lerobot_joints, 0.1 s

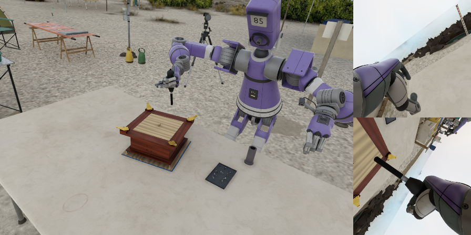R joints 137 80 -114 129 14 -34 -7, 569 -281 358, 90 -39 -19, 38 92 -10, 0, tips 16 36 123, 18 44 123, 6 43 74, -10 39 72. L joints 70 67 -25 108 49 -66 33, 588 369 322, 35 2 -94, -94 -7 -35, 24, tips 16 -19 107, 17 -74 108, 6 -44 74, -10 -40 66. Torso joints 428. Base. Camera 1339 376 763, -71 -50 -49, -61 79 7
{"right_j1.pos": 136.6, "right_j2.pos": 80.1, "right_j3.pos": -114.3, "right_j4.pos": 128.9, "right_j5.pos": 13.9, "right_j6.pos": -33.6, "right_j7.pos": -6.7, "right_grip.pos": 0, "right_thumb_x.pos": 15.5, "right_thumb_y.pos": 35.9, "right_thumb_z.pos": 123.2, "right_index_x.pos": 18.1, "right_index_y.pos": 43.6, "right_index_z.pos": 123.0, "right_middle_x.pos": 6.0, "right_middle_y.pos": 42.8, "right_middle_z.pos": 73.8, "right_ring_x.pos": -10.1, "right_ring_y.pos": 38.7, "right_ring_z.pos": 71.9, "left_j1.pos": 70.4, "left_j2.pos": 66.9, "left_j3.pos": -25.2, "left_j4.pos": 107.9, "left_j5.pos": 49.3, "left_j6.pos": -66.0, "left_j7.pos": 33.3, "left_grip.pos": 25, "left_thumb_x.pos": 16.3, "left_thumb_y.pos": -19.3, "left_thumb_z.pos": 106.5, "left_index_x.pos": 16.5, "left_index_y.pos": -73.7, "left_index_z.pos": 107.8, "left_middle_x.pos": 6.4, "left_middle_y.pos": -43.5, "left_middle_z.pos": 74.1, "left_ring_x.pos": -10.1, "left_ring_y.pos": -39.8, "left_ring_z.pos": 65.6, "t1.pos": 427.6, "forward.pos": 0.0, "left.pos": 0.0, "turn_left.pos": 0.0}

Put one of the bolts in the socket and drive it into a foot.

{"right_j1.pos": 133.8, "right_j2.pos": 81.5, "right_j3.pos": -111.9, "right_j4.pos": 124.4, "right_j5.pos": 6.7, "right_j6.pos": -33.5, "right_j7.pos": -3.3, "right_grip.pos": 0, "right_thumb_x.pos": 29.5, "right_thumb_y.pos": 70.8, "right_thumb_z.pos": 105.1, "right_index_x.pos": 23.3, "right_index_y.pos": 19.3, "right_index_z.pos": 107.6, "right_middle_x.pos": 6.1, "right_middle_y.pos": 43.0, "right_middle_z.pos": 71.0, "right_ring_x.pos": -10.0, "right_ring_y.pos": 40.4, "right_ring_z.pos": 66.0, "left_j1.pos": 70.4, "left_j2.pos": 67.0, "left_j3.pos": -25.2, "left_j4.pos": 107.9, "left_j5.pos": 49.3, "left_j6.pos": -66.0, "left_j7.pos": 33.3, "left_grip.pos": 25, "left_thumb_x.pos": 16.3, "left_thumb_y.pos": -19.4, "left_thumb_z.pos": 106.6, "left_index_x.pos": 16.5, "left_index_y.pos": -73.5, "left_index_z.pos": 107.1, "left_middle_x.pos": 6.4, "left_middle_y.pos": -43.7, "left_middle_z.pos": 73.7, "left_ring_x.pos": -10.1, "left_ring_y.pos": -40.1, "left_ring_z.pos": 65.2, "t1.pos": 427.7, "forward.pos": 0.1, "left.pos": -0.1, "turn_left.pos": 0.0}
